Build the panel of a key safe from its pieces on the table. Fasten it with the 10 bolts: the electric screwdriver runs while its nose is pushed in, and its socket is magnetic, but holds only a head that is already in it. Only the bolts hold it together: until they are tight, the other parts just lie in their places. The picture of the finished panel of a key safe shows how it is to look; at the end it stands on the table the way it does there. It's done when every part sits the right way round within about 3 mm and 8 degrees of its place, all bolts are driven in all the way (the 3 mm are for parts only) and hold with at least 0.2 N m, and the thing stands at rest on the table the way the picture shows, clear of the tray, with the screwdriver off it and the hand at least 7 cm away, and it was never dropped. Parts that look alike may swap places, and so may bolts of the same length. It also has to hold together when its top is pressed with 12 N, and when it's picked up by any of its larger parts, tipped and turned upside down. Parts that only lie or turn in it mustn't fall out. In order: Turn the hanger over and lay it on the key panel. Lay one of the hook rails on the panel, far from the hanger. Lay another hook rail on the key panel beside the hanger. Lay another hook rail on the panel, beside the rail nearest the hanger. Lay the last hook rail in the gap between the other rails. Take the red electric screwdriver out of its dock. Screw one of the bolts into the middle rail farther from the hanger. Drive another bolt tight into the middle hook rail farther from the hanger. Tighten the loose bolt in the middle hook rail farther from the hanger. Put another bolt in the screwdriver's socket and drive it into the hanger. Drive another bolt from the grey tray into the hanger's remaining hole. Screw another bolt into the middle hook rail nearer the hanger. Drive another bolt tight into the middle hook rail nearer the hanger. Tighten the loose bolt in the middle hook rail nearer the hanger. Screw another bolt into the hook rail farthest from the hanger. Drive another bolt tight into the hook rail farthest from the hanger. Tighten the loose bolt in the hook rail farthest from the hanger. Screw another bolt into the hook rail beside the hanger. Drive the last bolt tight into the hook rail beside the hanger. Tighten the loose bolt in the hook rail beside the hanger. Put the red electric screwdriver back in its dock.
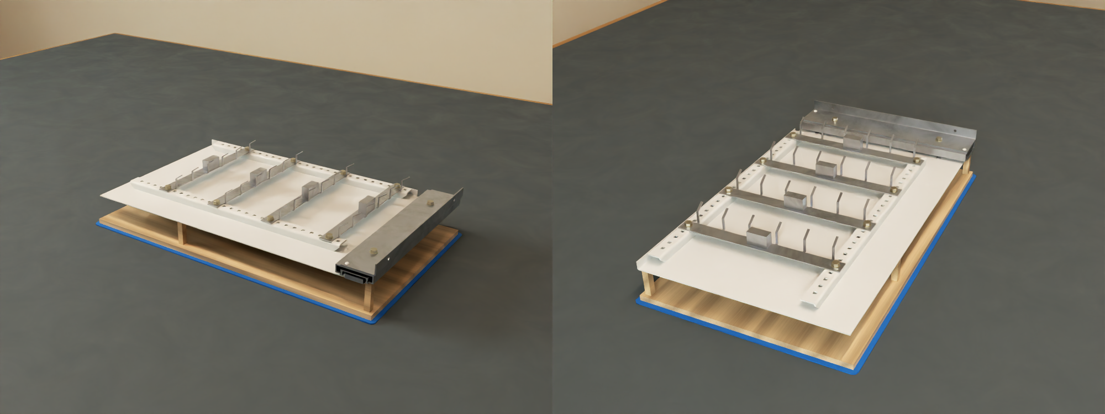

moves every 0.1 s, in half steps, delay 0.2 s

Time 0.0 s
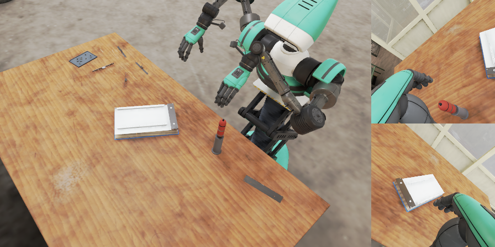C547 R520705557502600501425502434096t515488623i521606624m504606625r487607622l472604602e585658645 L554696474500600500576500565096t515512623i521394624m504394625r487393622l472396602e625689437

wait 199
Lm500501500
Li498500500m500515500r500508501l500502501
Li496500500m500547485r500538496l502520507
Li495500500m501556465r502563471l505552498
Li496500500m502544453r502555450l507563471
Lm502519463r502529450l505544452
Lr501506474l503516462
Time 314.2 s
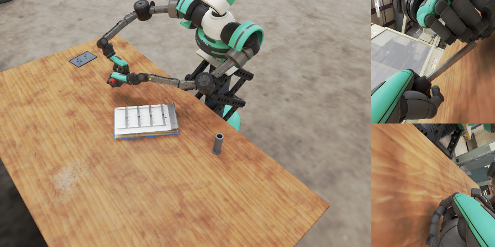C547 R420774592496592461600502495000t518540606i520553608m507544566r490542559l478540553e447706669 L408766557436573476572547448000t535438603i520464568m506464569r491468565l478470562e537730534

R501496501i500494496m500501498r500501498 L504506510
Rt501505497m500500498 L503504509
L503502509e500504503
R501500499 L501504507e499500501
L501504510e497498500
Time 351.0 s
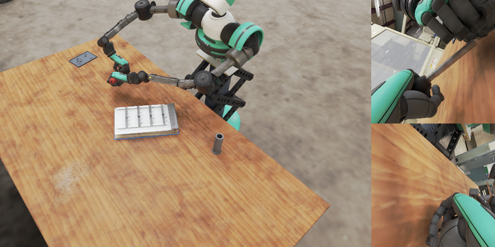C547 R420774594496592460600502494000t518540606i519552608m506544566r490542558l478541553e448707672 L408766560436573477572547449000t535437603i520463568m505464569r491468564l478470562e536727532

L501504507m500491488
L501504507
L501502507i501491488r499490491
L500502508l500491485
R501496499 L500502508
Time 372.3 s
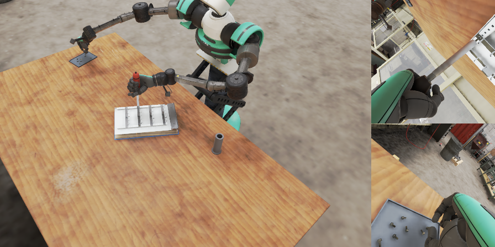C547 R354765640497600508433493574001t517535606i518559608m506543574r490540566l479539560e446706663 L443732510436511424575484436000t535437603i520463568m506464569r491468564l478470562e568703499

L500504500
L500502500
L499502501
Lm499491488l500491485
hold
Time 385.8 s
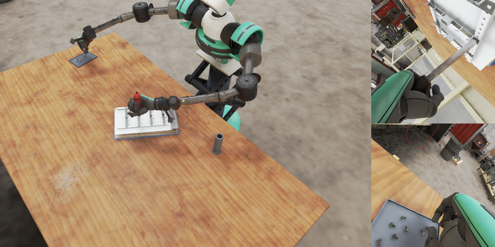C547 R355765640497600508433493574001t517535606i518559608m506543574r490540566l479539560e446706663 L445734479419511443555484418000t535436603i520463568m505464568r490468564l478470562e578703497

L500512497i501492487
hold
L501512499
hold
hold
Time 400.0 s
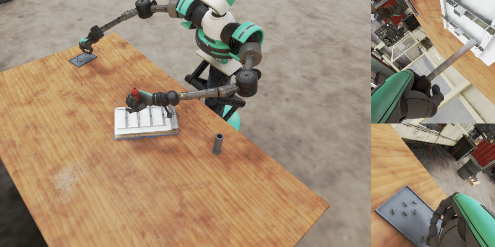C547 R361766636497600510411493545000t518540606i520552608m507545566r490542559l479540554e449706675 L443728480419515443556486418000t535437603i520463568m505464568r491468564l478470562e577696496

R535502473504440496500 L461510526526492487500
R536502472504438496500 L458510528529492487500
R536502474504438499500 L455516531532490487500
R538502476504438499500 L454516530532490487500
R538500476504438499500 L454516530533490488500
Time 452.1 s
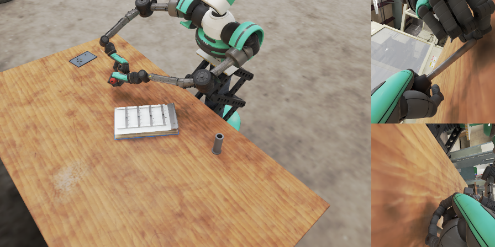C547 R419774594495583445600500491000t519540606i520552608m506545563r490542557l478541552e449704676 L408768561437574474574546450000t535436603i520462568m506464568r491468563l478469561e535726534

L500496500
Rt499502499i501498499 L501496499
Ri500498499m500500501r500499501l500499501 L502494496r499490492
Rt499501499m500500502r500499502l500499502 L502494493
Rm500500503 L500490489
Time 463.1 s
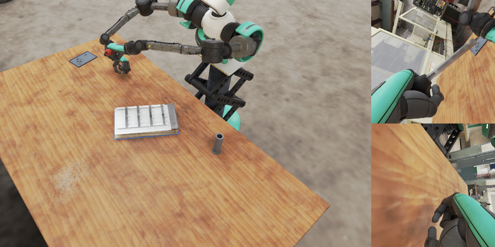C547 R420771596495583445600501491001t518535606i518559608m506543574r490540566l479539560e449703678 L415714551446582482574536443000t535436603i520462567m505464568r491468563l478469561e539673520

R501488507 L523396489499508490500
R501488507 L532400487496510490500
R503490506 L546412482489512491500
R501488504 L559420472482514492500
R501486504 L575438466476516495500e550470475
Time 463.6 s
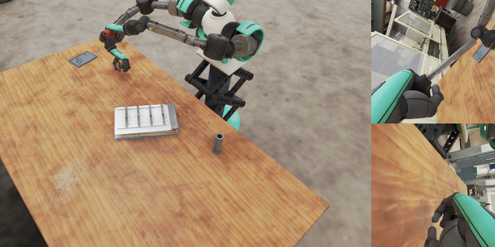C547 R419769597495583445600501491001t518535606i518559608m506543574r490540566l479539560e450702679 L421689548451586485572530438000t535436603i520462567m505464568r491468563l478469561e542667519

R501486504 L588454462470520498500
R503484506 L596474459466522502500l500492487
R503484506 L596490459466520504500m500490492e585496453
R503484506 L598504458466520507500
R501486504 L599516457464522512500i500491489
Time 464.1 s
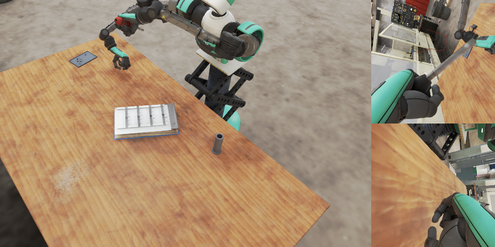C547 R420765598495583445600501491001t518535606i518559608m506543574r490540566l479539560e450701681 L440674540450582474562513422000t535436603i520462567m505464568r491468563l478469561e555662512

R500484506 L596528457464522517500e609532453
R500486506 L591546459467520520500
R500484506 L579564465469518523500
R501488504 L568584470472516526500
R500488503 L555596476476516527500
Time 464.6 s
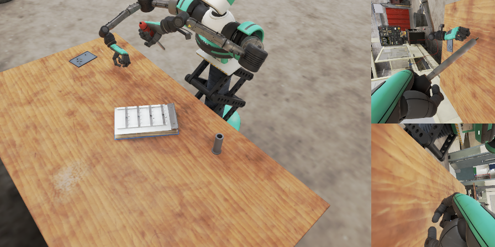C547 R419761599494583445600501491001t518535606i518559608m506543574r490540566l479539560e451699683 L463678529433564461546494412000t535436603i520462568m505464568r491468563l478469561e581667500

R500492503 L546604482481514526500r499490492e591564497
R500492503 L539606486484512526500
R503492503 L536600488485512528500
R504496504 L530594491489510524500
R500494503 L524580491491508522500
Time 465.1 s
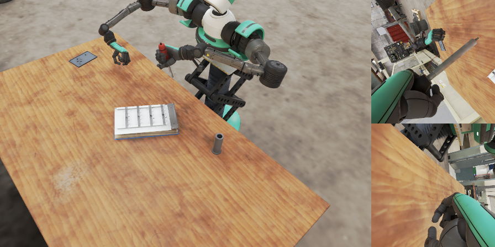C547 R419759600494583445600501491001t518535606i518559608m506543574r490540566l479539560e452698683 L475700522416536460538485408000t535436603i520462568m505464568r491467563l478469561e605684497

R499494501 L520572492492508518500i501492489
R500494503 L517560495494508514500e522534506
L513546496495504510500
R501496501 L509540497496504507500
R500490500 L507528496496504507500
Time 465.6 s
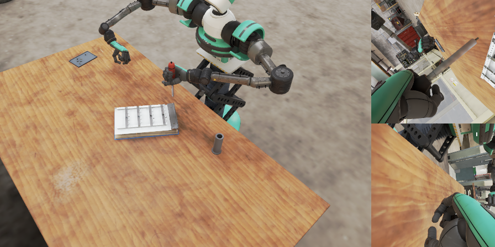C547 R420758601494583445600501491001t518535606i518559608m506543574r490540566l479539560e452698684 L481720520408516464533485407000t535436603i520462568m505464568r491467563l478469561e615694500

R501492504 L506526497
L504516499
R500496500 Lr499491491
hold
R500498500 Lm500490491
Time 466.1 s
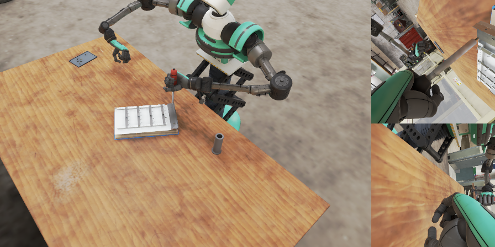C547 R420756602494583445600501491001t518535606i518559608m506543574r490540566l479539560e452698685 L483728520407511466532484407000t535436603i520462568m505464568r491467563l478469561e617704502

hold
hold
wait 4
L496502493
L489506480
L487510477
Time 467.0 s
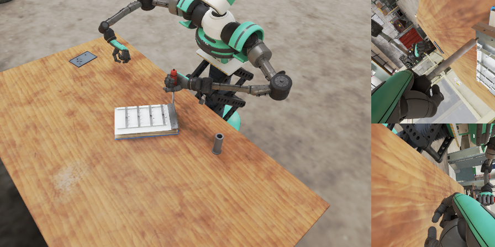C547 R420756601495583445600501491001t518535606i518559608m506543574r490540566l479539560e452698685 L483728520407511466532484407000t535436603i520462568m506464567r491468563l478469561e617704502

L492510486
L499508496500498500500
L501506499
L503504500
hold
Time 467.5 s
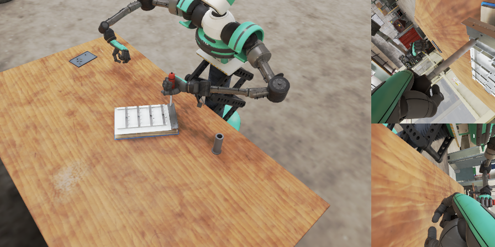C547 R420756601495583445600501491001t518535606i518559608m506543574r490540566l479539560e452698685 L481730516407511465533484407000t535436603i520462568m506464567r491468563l478469561e616708502

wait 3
Lm499490492r498490492
L501500499
hold
hold
L503498500m500490492
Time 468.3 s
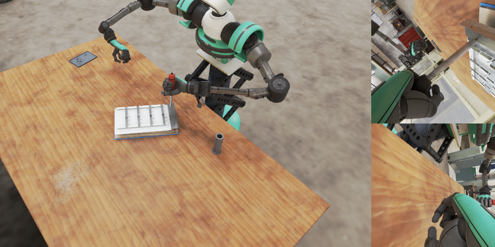C547 R420756601495583445600501491001t518535606i518559608m506543574r490540566l479539560e452698685 L481731516407511465533484407000t535436603i520462568m505464568r491468563l478469561e616708502

hold
hold
Lr499491492
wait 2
L500500500
L500502500i501492489
L500504500
hold
L503502500r499491491
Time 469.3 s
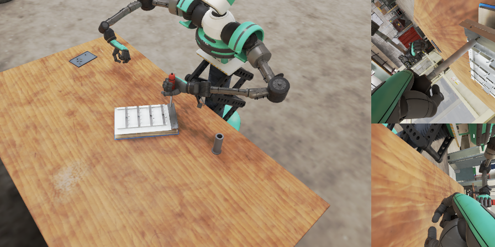C547 R420756601495583445600501491001t518535606i518559608m506543574r490540566l479539560e452698685 L481731516407511465533484407000t535436603i520462568m505464568r491468563l478469561e616708502

hold
hold
hold
hold
L500500500
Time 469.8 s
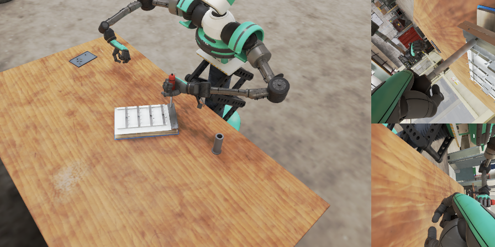C547 R420756601495583445600501491001t518535606i518559608m506543574r490540566l479539560e452698685 L481732516407511465533484407000t535436603i520462568m505464568r491468563l478469561e616709502

L500504500
L501510499
L501514499m500490491
L501518499
L500516500
hold
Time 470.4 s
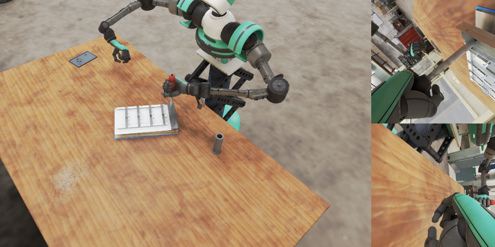C547 R420756602495583445600501491001t518535606i518559608m506543574r490540566l479539560e452698685 L481733516407511465533484407000t535436603i520462568m505464568r491468563l478469561e616710502

L500510500
L500508500l501491488
L500508500r499490492
hold
L500506500
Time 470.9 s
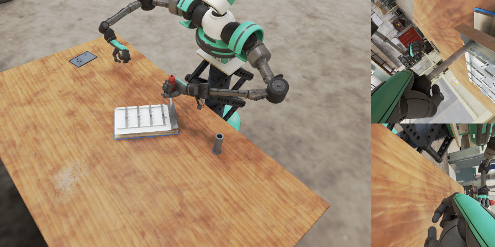C547 R420756602495583445600501491001t518535606i518559608m506543574r490540566l479539560e452698685 L481734516407512465533484407000t535436603i520462568m506464567r491468563l478469561e616710502

Lm500490492
L500508500
hold
hold
Ll500492488
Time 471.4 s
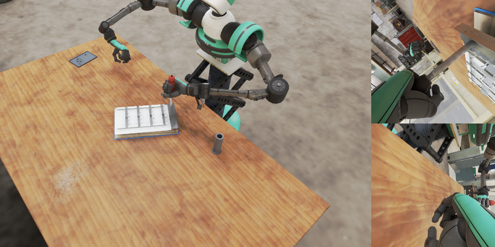C547 R420756602495583445600501491001t518535606i518559608m506543574r490540566l479539560e452698685 L481734516407512465533484407000t535436603i520462568m506464568r491468563l479469561e616711502

hold
L500508500
hold
hold
L500508500
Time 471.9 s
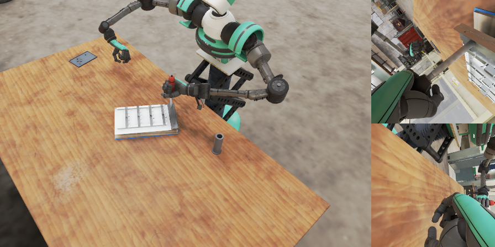C547 R420756602495583445600501491001t518535606i518559608m506543574r490540566l479539560e452698685 L481734516407512465533484407000t535436603i520462568m506464568r491468563l478469561e616711502

hold
hold
L500508500
hold
hold
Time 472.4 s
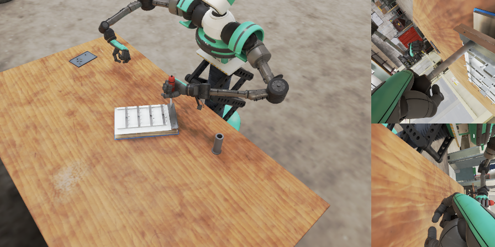C547 R420756602495583445600501491001t518535606i518559608m506543574r490540566l479539560e452698685 L481734516407512465533484407000t535436603i520462568m506464568r491468563l478469561e616711502

hold
hold
Li500492489
hold
Lr499491491
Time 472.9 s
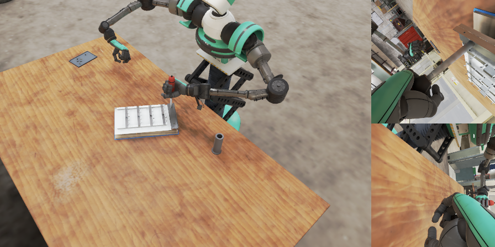C547 R420756602495583445600501491001t518535606i518559608m506543574r490540566l479539560e452698685 L481735516407512465533484407000t535436603i520462567m506464567r491468563l478469561e616711502

L500504500m499490491
L501498501
L501490501
L500486500
L500480500
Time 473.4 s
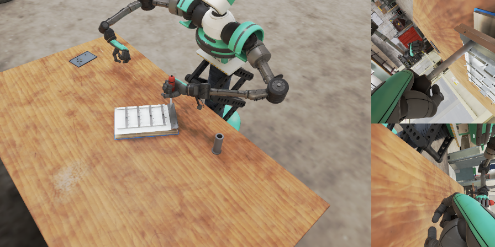C547 R420756602495583445600501491001t518535606i518559608m506543574r490540566l479539560e452698685 L481734516407512465533484407000t535436603i520462568m505464568r491468563l478469561e616710502

L503472500
L501474501
L500474500m500490492
L500482497i501492489
hold
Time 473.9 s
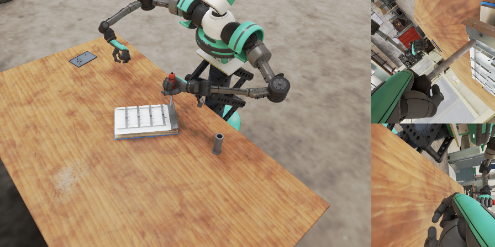C547 R420756601495583445600501491001t518535606i518559608m506543574r490540566l479539560e452698685 L481729516407511465533484407000t535436603i520462568m505464567r491468563l478469561e616708502

hold
hold
hold
hold
hold
hold
hold
hold
hold
hold
Lr499490492
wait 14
Li501492488
Lm500490491
Lr498491491
hold
hold
R499500499501502499500 L501494501
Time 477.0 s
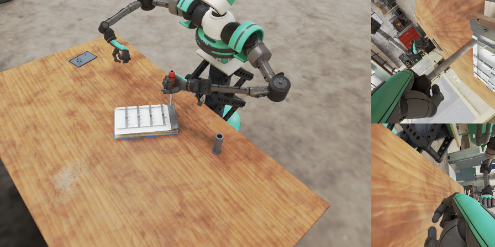C547 R420756601495583445600501491001t518535606i518559608m506543574r490540566l479539560e452698685 L481727516407511465533484407000t535436603i520462567m506464567r490468563l478469561e616706502

R492500494506508497500 L500482500
R485500487510514496500 L493468498503500497500e493492496
R478500482513518496500 L476450498506498495500r499491491
R474500481517522495500 L453444497510492488500e450476478
R470502479519526494500 L435448495519486482500i500492489
R467502476520528492500 L428466496528482477500
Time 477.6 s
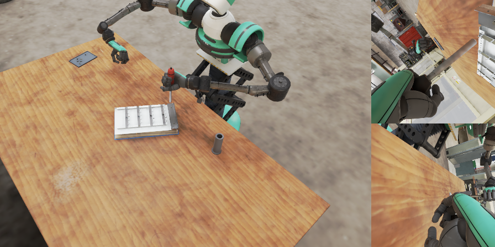C547 R417757599492587451599499483001t518535606i518559608m506543574r490540566l479539560e451698682 L479722516407513465533485407000t535436603i520462567m506464567r490468563l478469561e614705500

R467502473520530489500 L434488496538476473500m500490492
R464500470522530488500 L442506497545472472500
R463502472522530488500 L452520496550472475500r499490492
R461502473520530487500 L459526494553472478500
R463502475519532485500 L462530494556472484500
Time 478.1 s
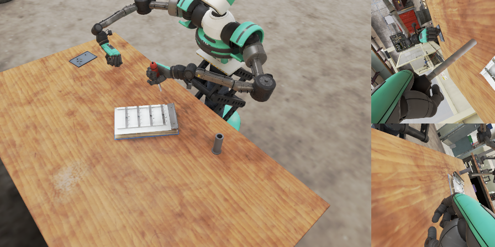C547 R409758594491595469591496460001t518535606i518559608m506543574r490540566l479539560e447699672 L463716514419539457547500412000t535436603i520462567m506464568r491468563l478469561e594702496

R464500476519532485500 L465532495556472489500l500492487e462522506
R467500476515528486500 L466536496555472495500
R470502479512522489500 L470536495554474499500
R475502482510518490500 L477530496545478504500
R479502487509516492500 L485520498532484505500
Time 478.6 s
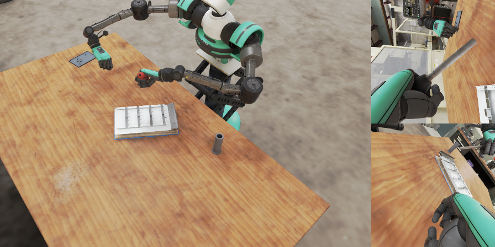C547 R400758588498599487577493436001t518535606i518559608m506543574r490540566l479539560e444700656 L453725512435568465567530433000t535436603i520462567m506464568r491468563l478469561e583708497

R488500492 L493508501517492503500i501492489
L499502501m499490492
hold
R501498501500500500500
hold
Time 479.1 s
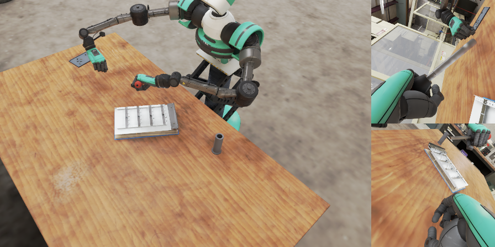C547 R395759585503600493569492428001t518535606i518559608m506543574r490540566l479539560e445701644 L449731512437574475573546450000t535436603i520462567m506464568r491468563l478469561e580714499

hold
B500499500
B499494502
B498485504
B496476507
B495468509
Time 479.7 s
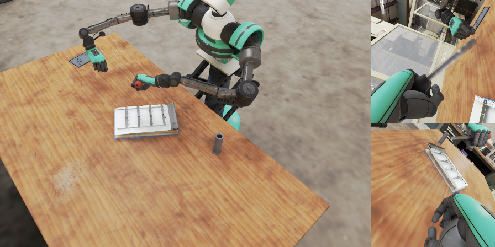C547 R395759585503600493569493428001t518535606i518559608m506543574r490540566l479539560e444701645 L449731512437573475573546450000t535436603i520462567m505464568r491468563l478469561e580714500

Ll501491487 B494460512
Lr500491491 B493453514
B492448516
Lm500490491 B492443517
B491440518
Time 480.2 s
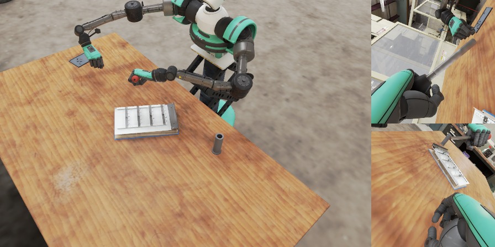C547 R387759594503600493572493431001t518535606i518559608m506543574r490540566l479539560e434701655 L444731523438573473575546453000t535436603i520462567m505464568r491468563l478469561e575714515

B491438518
Lr499491492 B491438518
B491439518
B491442517
Lm500490492 B492446516
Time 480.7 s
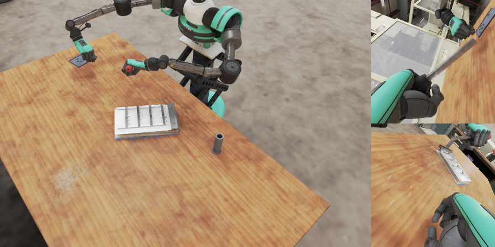C547 R374759607504600493575492435001t518535606i518559608m506543574r490540566l479539560e415701672 L434731539439573469578546457000t535436603i520462567m505464567r491468563l478469561e565714541

B493451514
Lr498491492 B494458512
Ll500492488 B495465510
B496473508
B497482506
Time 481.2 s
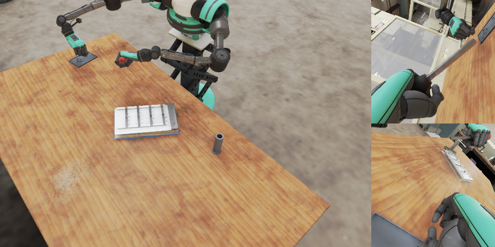C547 R358759620504600493579492439001t518535606i518559608m506543574r490540566l479539560e398701686 L423731556441573466580546462000t535436603i520462567m506464568r491468563l478469561e554714563

B498491503
hold
hold
hold
hold
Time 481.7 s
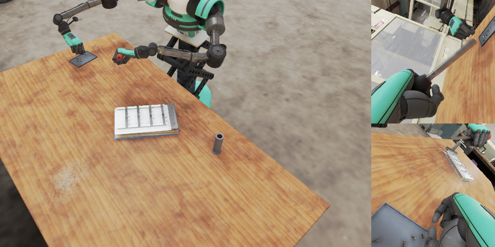C547 R354759624504600493580492441001t518535606i518559608m506543574r490540566l479539560e393701690 L420731561442573465581546463000t535436603i520462567m506464568r490468563l478469561e551714570

hold
hold
hold
Lr499490492
hold
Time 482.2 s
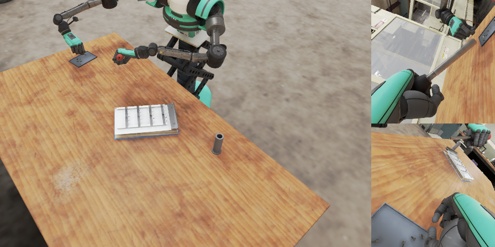C547 R354759624504600493580492441001t518535606i518559608m506543574r490540566l479539560e393701690 L420731561442573465581546463000t535436603i520462567m506464568r490468563l478469561e551714570

Lm499490492
R501500501 L501500501
R503514500e501540501 L500512500e496534504
R501532499501500499500e500584503 L500530500501500499500e493572507
R500544500e500612503 L500544500e490594507
R494532500e500604503 L499532499e488586505
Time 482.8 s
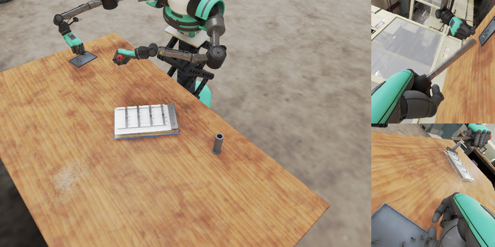C547 R355760623505600493580492441001t518535606i518559608m506543574r490540566l479539560e393703690 L420732561442573465581546463000t535436603i520462567m505464568r491468563l478469561e551716570

R494504500497500503500e507570496 L500504500499500501500r500491491e491558508
R500490503
L504488504
hold
hold
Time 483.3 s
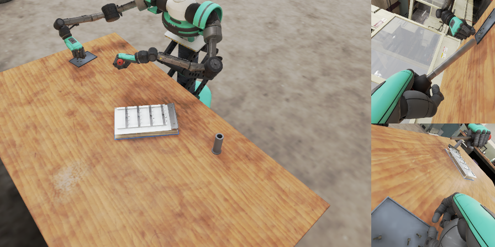C547 R354765623504600493580492441001t518535606i518559608m506543574r490540566l479539560e394724690 L420737560442573465580546463000t535436603i520462567m505464568r491468563l478469561e549733572

Lr499491491
Lm500490491
hold
hold
hold
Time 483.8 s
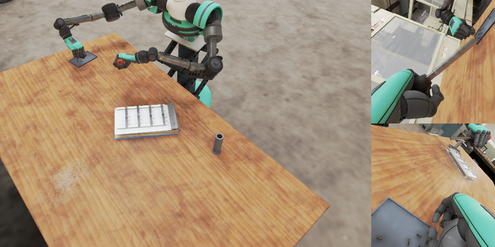C547 R354766623504600493580492441001t518535606i518559608m506543574r490540566l479539560e394723690 L420738560442573465581546463000t535436603i520462567m505464568r491468563l478469561e549733572

R499502501
R496512504 Lr498491492
R493526510500502500500
R492538512
R492544512
